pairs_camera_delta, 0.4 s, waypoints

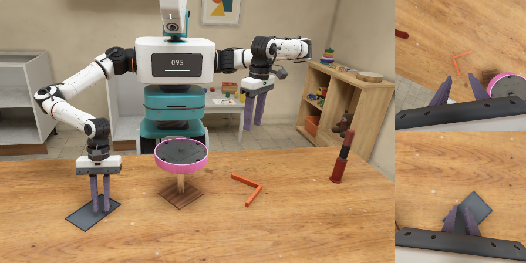R -309 244 890, -1 98 18, -99 1 -14, 22. L 190 -25 951, -4 90 44, -70 29 -66, 52. Base. Camera 655, 4 -90 -44

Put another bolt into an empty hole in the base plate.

R: position x=-2 y=+9 z=+8 rotation rx=-0.2 ry=+1.4 rz=+0.5 grip=-9 | L: position x=+0 y=+0 z=+0 rotation rx=+0.1 ry=+0.0 rz=+0.0 | base forward=+0 left=+0 turn_left=+0.0
